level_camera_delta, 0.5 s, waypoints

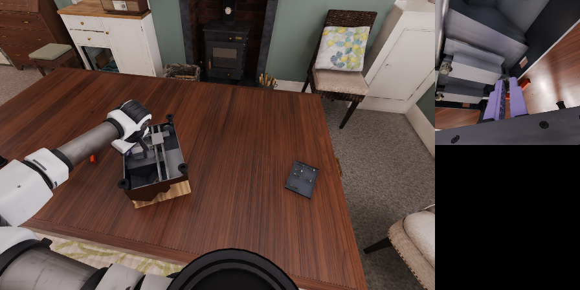R -315 540 461, -44 88 20, -48 -4 -88, 8. Base. Head 11 48. Camera 674, 0 74 67, 100 0 0

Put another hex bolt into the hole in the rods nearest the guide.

R500500500500500500515 B500500500
